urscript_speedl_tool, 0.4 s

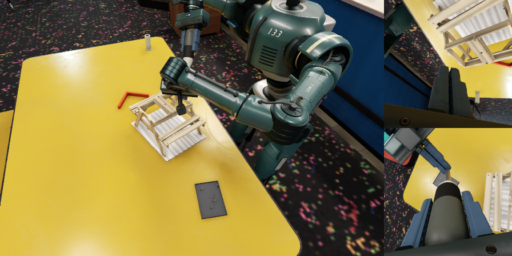R -9 427 821, -11 70 -70, -80 35 48, 36. L -28 536 696, 8 82 57, -99 0 15, 2. Base. Camera 885, 0 70 71, 100 0 0

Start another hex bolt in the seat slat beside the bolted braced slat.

speedl(in_tool([-0.001, 0.001, 0.000, 0.00, 0.00, 1.32]), a=5) # right
rq_move(255) # right
speedl(in_tool([-0.003, 0.002, 0.009, 0.00, 0.00, 0.00]), a=5) # left
rq_move(255) # left
set_base([0.000, 0.000, 0.000])
